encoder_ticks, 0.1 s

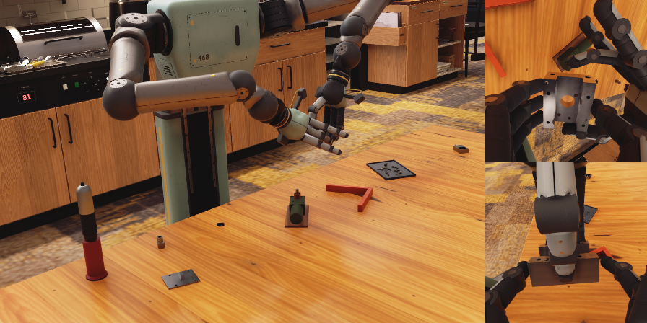R joints 68 32 -74 99 -54 19 141, 473 85 176, -21 79 -57, 97 26 0, 86, tips 0 -53 145, 23 101 131, 0 51 146, -23 95 136. L joints 114 57 -123 127 -36 6 -95, 467 108 186, 15 -56 -81, 22 -78 58, 52, tips 0 37 145, 23 -33 146, 0 -33 146, -23 -33 146. Torso joints 701. Base. Camera 1766 -872 660, -82 47 -32, 51 86 -6
2819,2411,1200,3172,1432,2262,3649,86,0,-53,145,23,101,131,0,51,146,-23,95,136,3343,2693,645,3495,1633,2120,972,52,0,37,145,23,-33,146,0,-33,146,-23,-33,146,701,0,0,2048

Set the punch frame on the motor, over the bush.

2819,2410,1200,3172,1432,2262,3649,86,0,-53,145,23,102,130,0,51,146,-23,99,133,3343,2694,645,3496,1633,2121,972,37,0,6,135,23,-16,142,0,-16,142,-23,-16,142,701,0,0,2048
